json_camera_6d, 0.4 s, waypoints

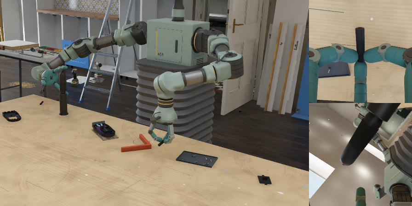R -502 -113 2127, 63 24 -74, 78 -16 61, 142, tips 0 -82 146, 71 41 147, -71 41 147. L 38 153 1596, -3 96 29, -100 -3 0, 8, tips 0 14 132, 11 -6 133, -8 -5 131. Base. Camera 689, 3 -96 -29
{"right": {"position": [-0.502, -0.113, 2.127], "rotation": [-0.031, 0.957, 0.289, 0.779, -0.158, 0.607], "gripper": 0.142, "thumb": [0.000, -0.082, 0.146], "index": [0.071, 0.041, 0.147], "middle": [-0.071, 0.041, 0.147]}, "left": {"position": [0.038, 0.153, 1.596], "rotation": [-0.009, 0.287, -0.958, -1.000, -0.028, 0.001], "gripper": 0.008, "thumb": [0.000, 0.014, 0.132], "index": [0.011, -0.006, 0.133], "middle": [-0.008, -0.005, 0.131]}, "base": [0.000, 0.000, 0.000]}

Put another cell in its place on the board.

{"right": {"position": [-0.500, -0.113, 2.127], "rotation": [-0.030, 0.955, 0.294, 0.778, -0.163, 0.607], "gripper": 0.142, "thumb": [0.000, -0.082, 0.146], "index": [0.072, 0.041, 0.146], "middle": [-0.071, 0.041, 0.147]}, "left": {"position": [0.038, 0.154, 1.596], "rotation": [-0.009, 0.287, -0.958, -1.000, -0.028, 0.001], "gripper": 0.000, "thumb": [0.000, 0.011, 0.130], "index": [0.007, -0.002, 0.130], "middle": [-0.007, -0.004, 0.130]}, "base": [-0.004, -0.033, -0.004]}
